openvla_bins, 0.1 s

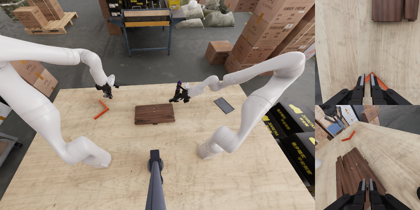R 114 -39 893, -79 31 53, 37 -44 81, 6. L -350 -70 849, 0 56 83, 8 83 -56, 11. Camera 814, 0 -56 -83

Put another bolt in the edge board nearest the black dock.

108 129 128 145 122 119 0 128 128 128 128 128 128 32
